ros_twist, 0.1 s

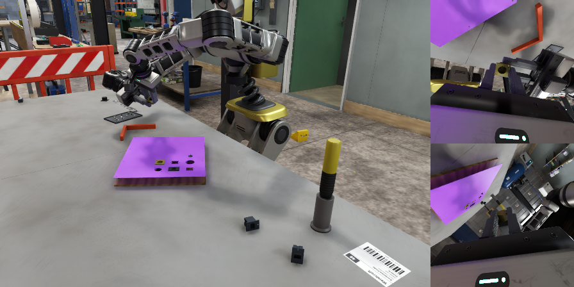R 395 -43 157, -41 88 -26, -84 -25 48, 20. L 400 -24 175, -35 -41 -84, 41 -87 26, 29. Base. Camera 838 1074 485, -50 -77 -39, -84 55 0

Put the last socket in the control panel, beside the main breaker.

right_twist: {linear: {x: 0.000, y: 0.000, z: 0.000}, angular: {x: 0.00, y: 0.00, z: 0.00}}
right_gripper: {position: 0.011}
left_twist: {linear: {x: 0.000, y: 0.000, z: 0.000}, angular: {x: 0.00, y: 0.00, z: 0.00}}
left_gripper: {position: 0.019}
cmd_vel: {linear: {x: 0.000, y: 0.000}, angular: {z: 0.00}}
